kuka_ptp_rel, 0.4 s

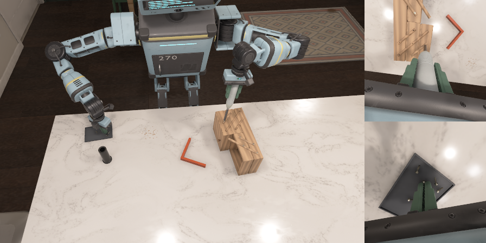R joints 60 83 -71 119 -113 64 -107, 330 -424 15, 1 0 -100, 54 84 0, 2. L joints 120 57 -76 126 -80 95 -108, 405 218 321, 13 -11 -98, 1 -99 11, 32. Torso joints 440. Base. Camera 1159 -60 1166, -60 4 -80, 8 100 -1

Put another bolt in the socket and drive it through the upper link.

R: PTP_REL {A1 -0.03, A2 0.07, A3 -0.02, A4 0.07, A5 -0.04, A6 -0.06, A7 0.04}
R: GRIP(0.0)
L: PTP_REL {A1 0.77, A2 -5.90, A3 -1.58, A4 -6.13, A5 1.54, A6 4.35, A7 0.02}
L: GRIP(1.2)
